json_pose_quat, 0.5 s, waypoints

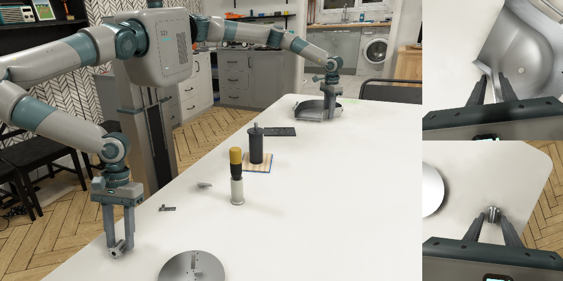R 375 -605 21, 8 -25 -97, -96 -29 0, 46. L 635 551 23, 0 0 -100, -70 72 0, 34. Base. Camera 925 -927 563, -52 74 -42, 83 55 -8
{"right": {"position": [0.375, -0.605, 0.021], "rotation": [0.077, 0.797, -0.590, 0.104], "gripper": 0.046}, "left": {"position": [0.635, 0.551, 0.023], "rotation": [0.001, 0.375, -0.927, 0.000], "gripper": 0.034}, "base": [0.000, 0.000, 0.000]}

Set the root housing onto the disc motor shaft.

{"right": {"position": [0.375, -0.605, 0.020], "gripper": 0.007}, "left": {"position": [0.635, 0.551, 0.022], "rotation": [0.000, 0.375, -0.927, 0.000], "gripper": 0.001}, "base": [0.000, 0.000, -0.001]}
